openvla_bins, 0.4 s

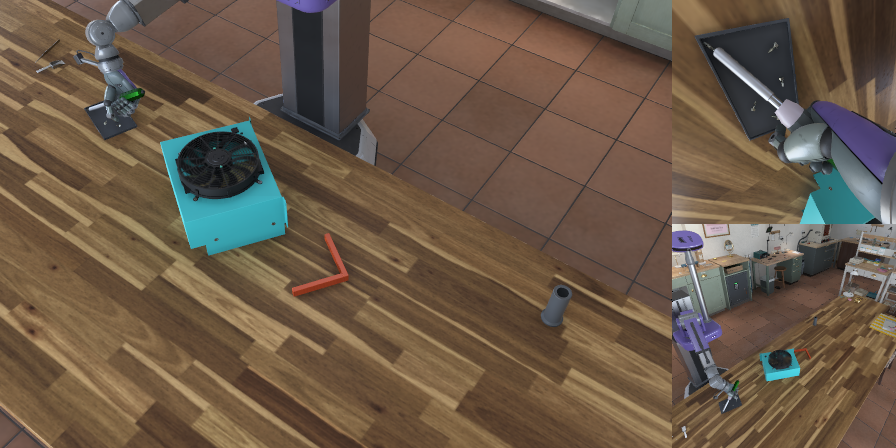R -587 -273 1903, -11 98 -18, 50 21 84, 0, tips 35 64 102, 19 32 75, 6 29 74, -8 27 69, -19 28 64. Base. Camera 1344, 0 -63 -77

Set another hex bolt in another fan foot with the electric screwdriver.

134 125 129 129 123 122 0 128 128 128 128 128 128 128 128 128 128 128 128 128 128 128 128 128 128
